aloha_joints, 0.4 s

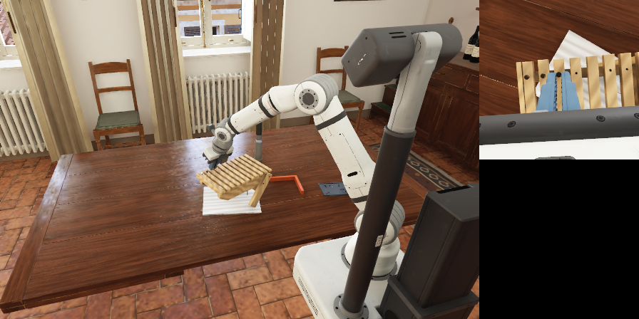R joints -38 31 97 -15 27 27, 591 380 195, 42 18 -89, 39 -92 0, 6. Torso joints 455. Base. Camera -505 575 874, 83 -23 -50, -27 -96 0
[-0.662, 0.539, 1.687, -0.268, 0.469, 0.470, 0.05, 0.455, 0.000, 0.000, 0.000]

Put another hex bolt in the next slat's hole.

[-0.661, 0.542, 1.688, -0.270, 0.465, 0.471, 0.00, 0.455, 0.000, 0.000, 0.000]
